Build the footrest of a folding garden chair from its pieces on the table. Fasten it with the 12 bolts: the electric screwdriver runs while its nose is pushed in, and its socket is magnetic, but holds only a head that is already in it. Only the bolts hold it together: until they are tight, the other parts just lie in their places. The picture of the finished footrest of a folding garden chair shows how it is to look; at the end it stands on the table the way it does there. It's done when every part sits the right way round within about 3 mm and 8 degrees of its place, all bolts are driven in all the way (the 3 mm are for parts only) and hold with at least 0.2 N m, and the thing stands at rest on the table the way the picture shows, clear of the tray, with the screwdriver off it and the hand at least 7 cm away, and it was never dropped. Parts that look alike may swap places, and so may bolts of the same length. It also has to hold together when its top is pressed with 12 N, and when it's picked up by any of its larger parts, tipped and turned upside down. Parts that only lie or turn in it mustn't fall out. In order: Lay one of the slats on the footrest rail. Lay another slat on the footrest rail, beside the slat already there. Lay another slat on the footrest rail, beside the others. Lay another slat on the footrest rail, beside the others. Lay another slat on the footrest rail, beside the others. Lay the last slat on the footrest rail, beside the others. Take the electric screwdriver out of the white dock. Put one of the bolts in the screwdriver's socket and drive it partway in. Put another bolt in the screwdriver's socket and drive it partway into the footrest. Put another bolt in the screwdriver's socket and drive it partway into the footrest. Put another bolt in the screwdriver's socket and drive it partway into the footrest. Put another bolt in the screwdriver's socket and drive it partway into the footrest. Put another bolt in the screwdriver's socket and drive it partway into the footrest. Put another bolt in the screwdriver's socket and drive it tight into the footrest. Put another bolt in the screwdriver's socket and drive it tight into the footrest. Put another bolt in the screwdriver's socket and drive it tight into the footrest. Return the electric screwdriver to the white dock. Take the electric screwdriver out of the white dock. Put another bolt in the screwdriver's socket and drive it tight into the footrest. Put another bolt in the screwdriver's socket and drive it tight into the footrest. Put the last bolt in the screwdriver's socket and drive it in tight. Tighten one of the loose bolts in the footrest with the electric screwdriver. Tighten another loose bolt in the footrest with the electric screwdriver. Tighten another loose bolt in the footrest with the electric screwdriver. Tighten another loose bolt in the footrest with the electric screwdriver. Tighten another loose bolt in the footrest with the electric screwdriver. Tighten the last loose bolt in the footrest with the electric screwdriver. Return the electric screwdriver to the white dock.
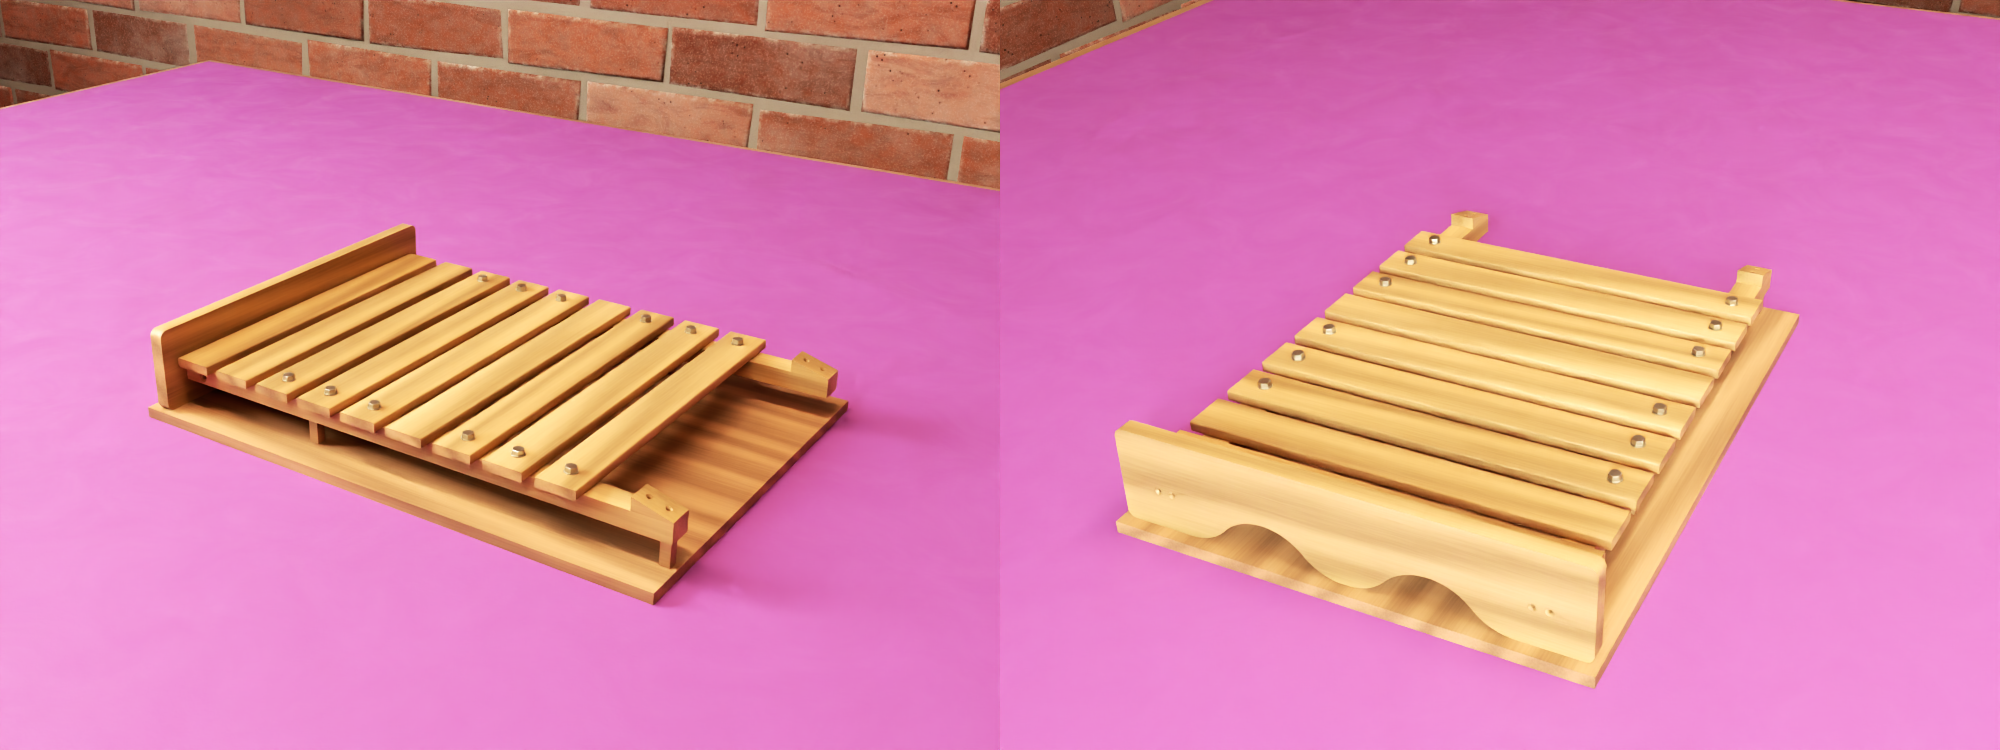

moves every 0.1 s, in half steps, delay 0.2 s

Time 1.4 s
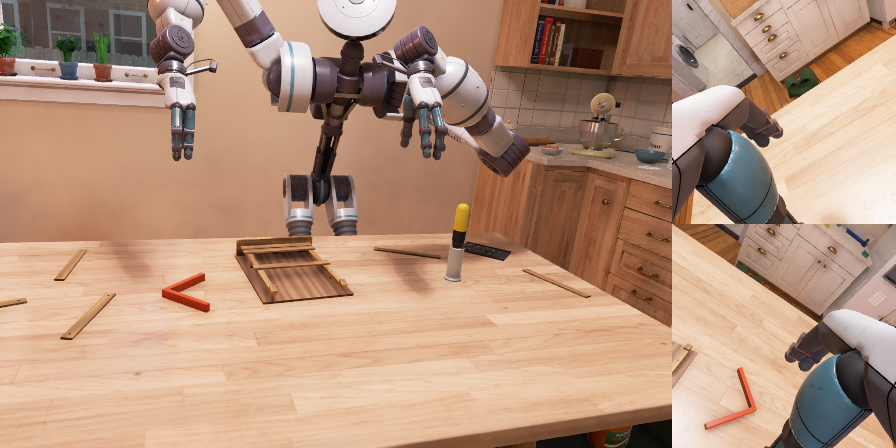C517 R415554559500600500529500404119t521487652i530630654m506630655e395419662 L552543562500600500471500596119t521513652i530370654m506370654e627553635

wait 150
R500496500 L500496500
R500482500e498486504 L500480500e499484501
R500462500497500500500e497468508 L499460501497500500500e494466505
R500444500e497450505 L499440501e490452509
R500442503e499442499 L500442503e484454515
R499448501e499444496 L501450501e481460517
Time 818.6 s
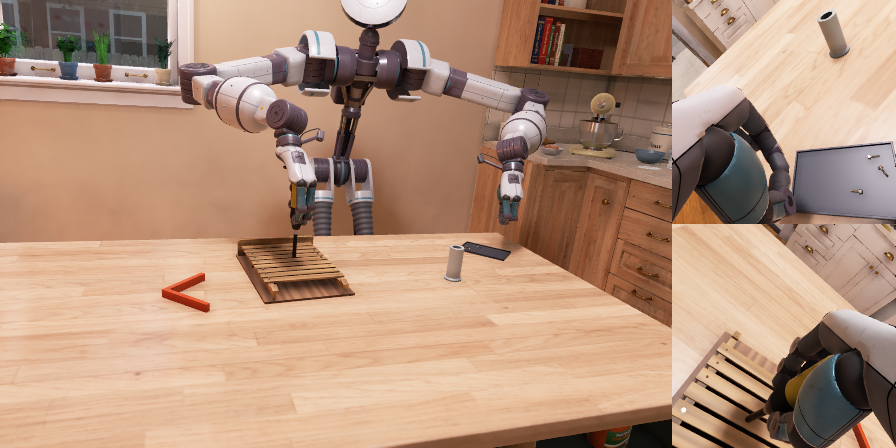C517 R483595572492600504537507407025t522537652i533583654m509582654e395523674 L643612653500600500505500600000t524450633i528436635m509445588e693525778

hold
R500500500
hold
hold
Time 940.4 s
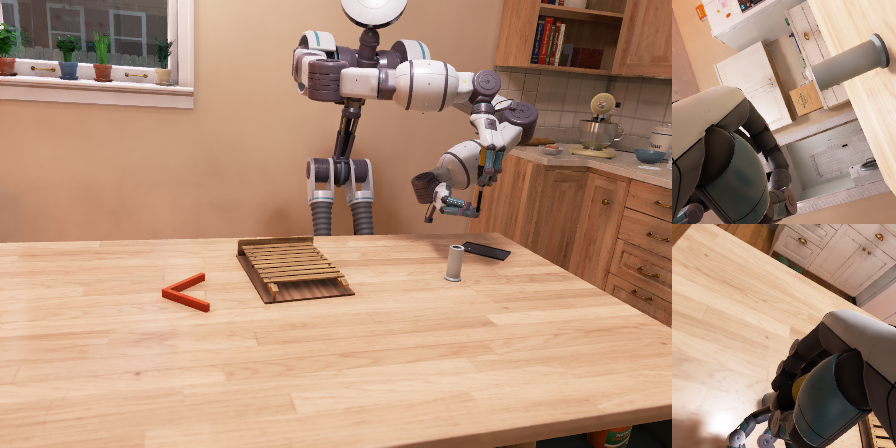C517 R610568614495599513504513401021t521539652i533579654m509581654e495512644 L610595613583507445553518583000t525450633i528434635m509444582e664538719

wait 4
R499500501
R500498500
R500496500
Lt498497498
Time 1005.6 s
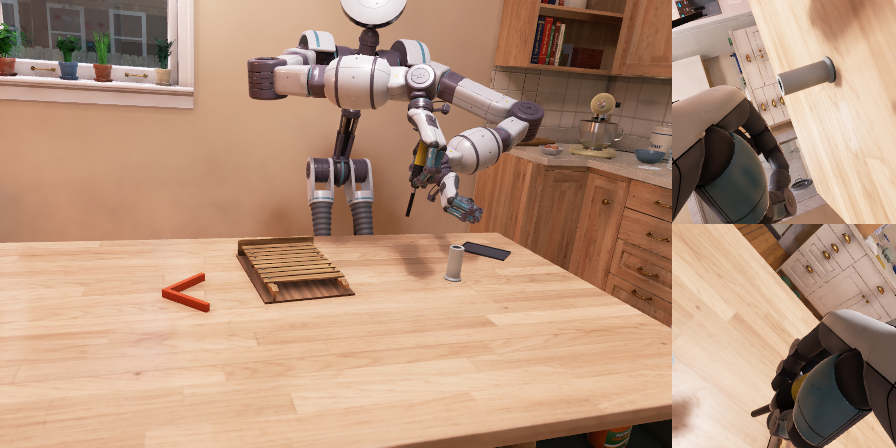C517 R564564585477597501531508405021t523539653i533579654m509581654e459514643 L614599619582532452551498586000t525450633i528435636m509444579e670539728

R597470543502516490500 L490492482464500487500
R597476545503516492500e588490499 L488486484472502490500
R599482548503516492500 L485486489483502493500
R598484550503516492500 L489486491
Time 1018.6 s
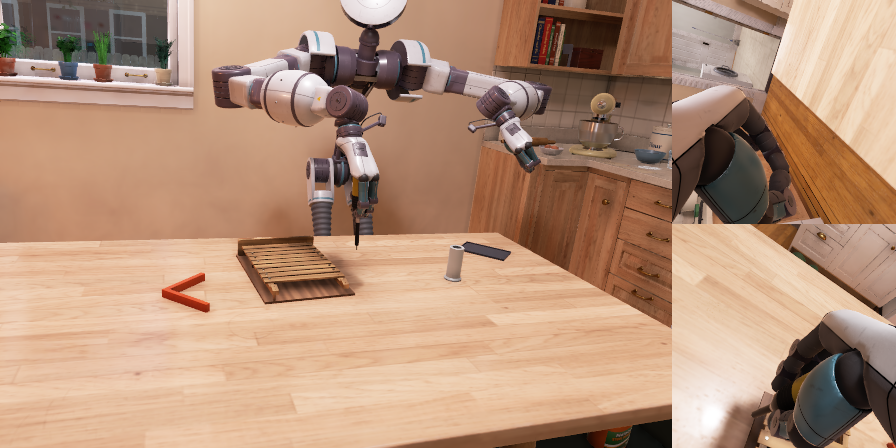C517 R518586565495599516532517407021t522539652i533579654m509581654e423523655 L662568666552585509488497599000t524450633i528436635m509446588e695515783

R465540485 L549474543491486535500
R483528493 L544478541491488535500
R495510497499500501500 L542480538489488536500
R500500500 L539482535489488536500
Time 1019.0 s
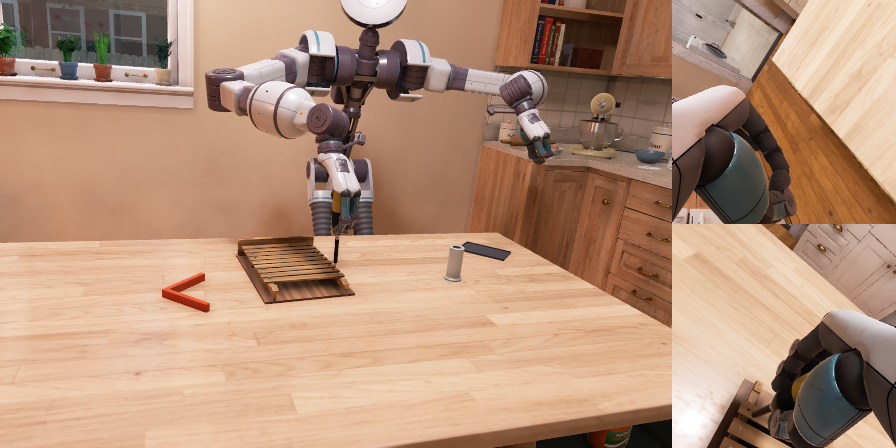C517 R509596562492599511537513408021t522539652i533579654m509581654e420526658 L671563674529595508479498598000t524450633i528436635m509446588e695508802

L536484532487488536500
L534486529488490532500
L525492526490494522500
L519496518495498512500
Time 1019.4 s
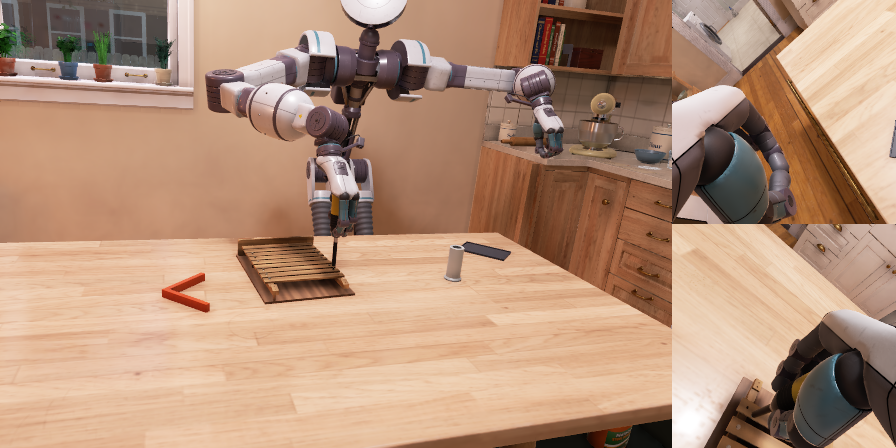C517 R509596562491599510537513408021t522539652i533579654m509581654e420526658 L678560680505600502472500596000t524450633i528436635m509446588e693503817

Rt500522492
hold
L500502500
hold
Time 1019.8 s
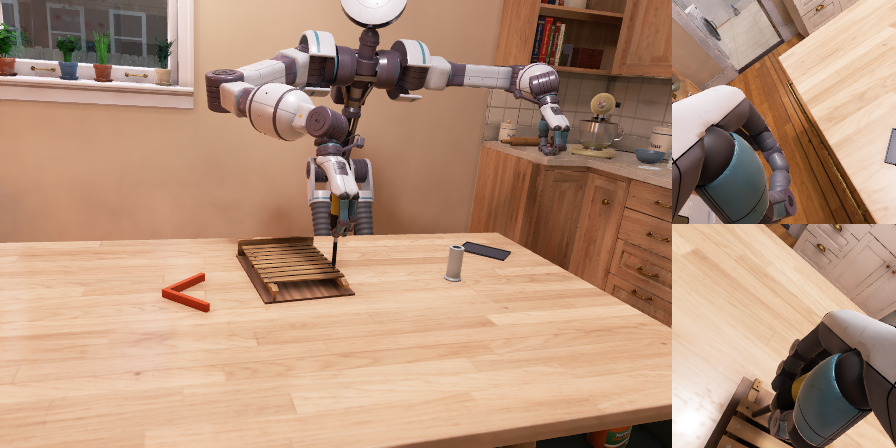C517 R509596562491599510537513408021t522539652i533579654m509581654e420526658 L680559682500600500471500596000t524450633i528436635m509446588e692501821

R500496500
hold
hold
hold
hold
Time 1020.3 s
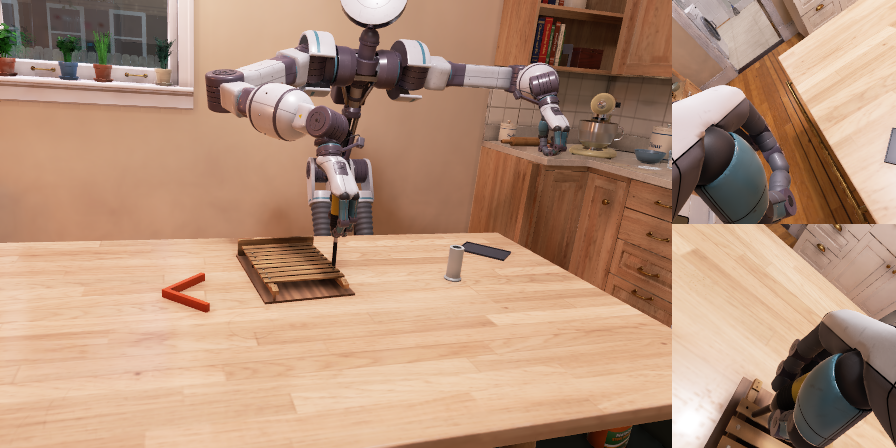C517 R509596561491599510537513408021t522539652i533579654m509581654e420526658 L680559682500600500471500596000t524450633i528436635m509446588e692501821

hold
hold
hold
hold
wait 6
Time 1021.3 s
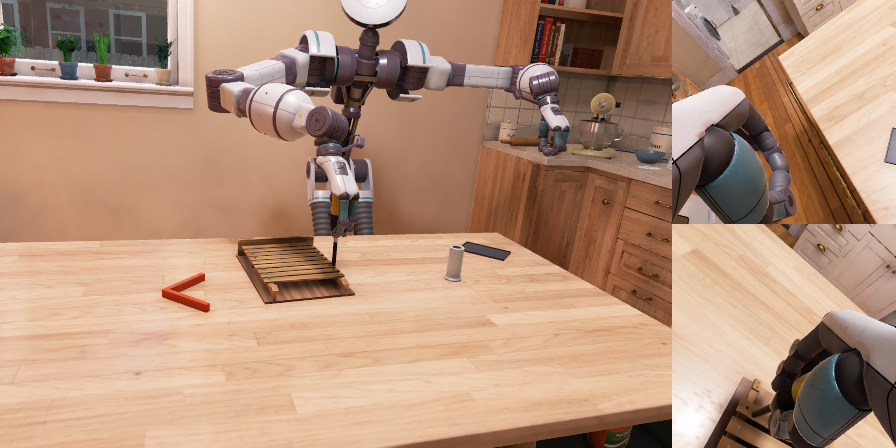C517 R509596561491599510537513408021t522539652i533579654m509581654e420526658 L680559682500600500471500596000t524450633i528436635m509446588e692501821

hold
R507498499499496501500
R511498498499494501500
R516500497499494501500
R513500497500494500500t499522493
R509500498500494500500
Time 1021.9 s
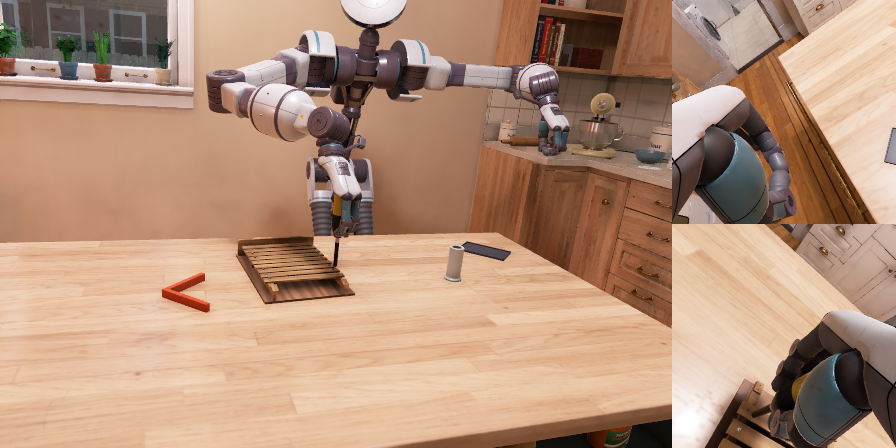C517 R511596561490599509540512409021t521539652i533579654m509581654e421526657 L680559682500600500471500596000t524450633i528436635m509446588e692501821

R504500499500494500500
R501502499499494499500
R501504499499492499500t500522492
R500504500500494500500
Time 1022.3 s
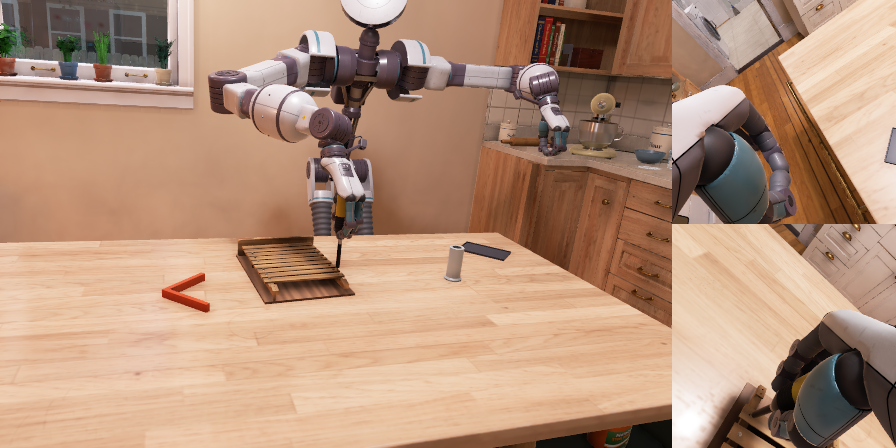C517 R512597560490599509544512411021t521539653i533579654m509581654e422527657 L680559682500600500471500596000t524450633i528436635m509446588e692501821

R501502501500494500500
R501502501500494500500
R500502500500494500500
R500500500500494500500
